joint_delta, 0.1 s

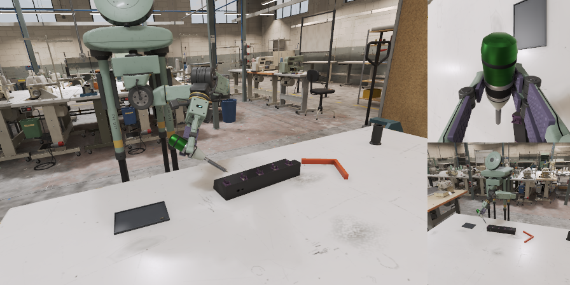R joints -77 89 75 114 82 63 62, 760 49 177, 50 -43 -75, -83 4 -56, 37. Torso joints 610. Base. Camera 1391 -131 429, -87 36 -34, 40 92 -6

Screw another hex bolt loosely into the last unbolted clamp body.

R470447484474468460432484 B500500500
